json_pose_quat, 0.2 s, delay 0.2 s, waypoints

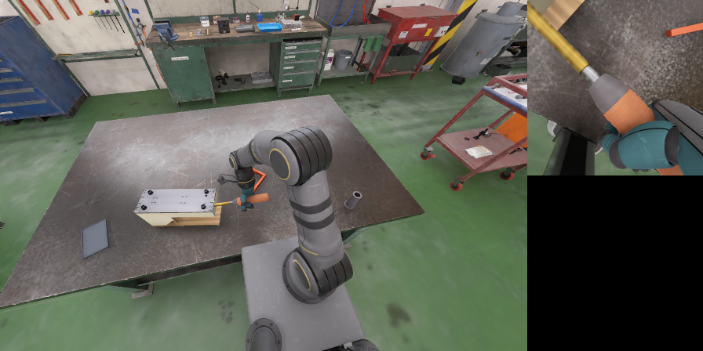R 296 146 927, -87 11 -47, 43 -28 -86, 0, tips 30 55 85, 16 30 60, 5 29 59. Base. Camera 12 145 1549, 58 -12 -81, -20 -98 0
{"arm": {"position": [0.296, 0.146, 0.927], "rotation": [0.345, -0.704, -0.490, 0.381], "gripper": 0.000, "thumb": [0.030, 0.055, 0.085], "index": [0.016, 0.030, 0.060], "middle": [0.005, 0.029, 0.059]}, "base": [0.000, 0.000, 0.000]}

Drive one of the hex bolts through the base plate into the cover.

{"arm": {"position": [0.282, 0.147, 0.930], "rotation": [0.344, -0.705, -0.490, 0.380], "thumb": [0.028, 0.060, 0.082], "index": [0.018, 0.038, 0.046], "middle": [0.005, 0.039, 0.047]}}
